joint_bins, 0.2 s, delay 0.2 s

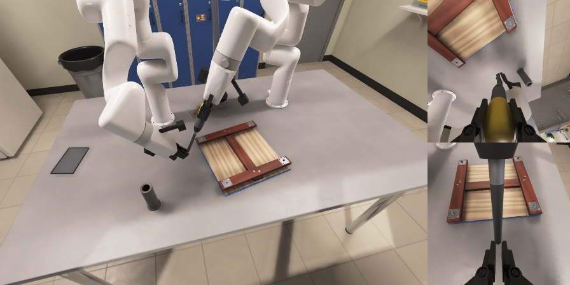R joints -5 1 -3 138 46 61 -133, 443 -254 129, -6 64 -77, 100 9 0, 9. L joints 41 11 8 100 17 50 107, 432 -153 292, 4 -41 -91, 92 -34 19, 34. Camera 940 -231 658, -69 14 -71, 22 98 -2

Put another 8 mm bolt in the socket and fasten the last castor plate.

127 129 127 127 126 130 128 48 127 126 128 128 129 130 126 0
